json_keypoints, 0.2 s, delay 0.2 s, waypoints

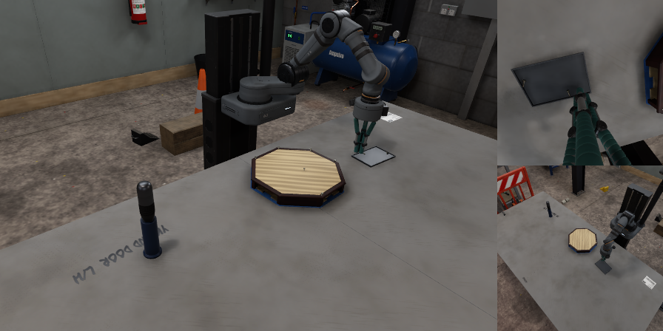R 521 133 31, 0 0 -100, 41 -91 0, 6. Base. Camera 1183 -1043 715, -63 58 -52, 66 75 4
{"arm": {"points": [521.2, 132.6, 150.6, 515.8, 144.5, 30.6, 526.4, 120.6, 30.7]}, "base": [0.0, 0.0, 0.000]}

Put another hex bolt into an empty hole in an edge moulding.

{"arm": {"points": [520.9, 132.8, 153.4, 515.6, 144.6, 33.4, 526.4, 120.4, 33.5]}, "base": [0.0, 0.5, 0.000]}
